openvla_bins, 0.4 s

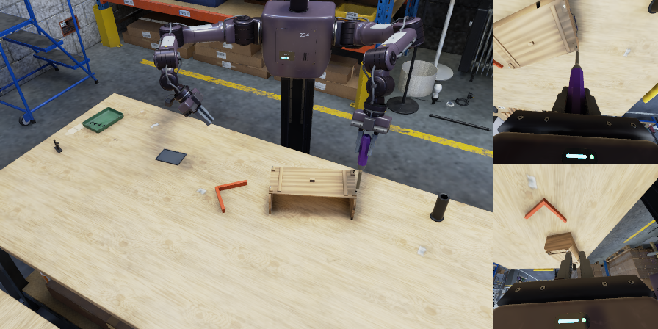R -143 -167 1619, 66 66 35, 26 -64 72, 14. L 372 -45 1353, -13 92 37, 88 29 -39, 28. Base. Camera 1189, -4 -76 -65

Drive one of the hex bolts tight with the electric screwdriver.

128 128 128 128 128 128 33 123 132 132 129 132 130 0 128 128 128
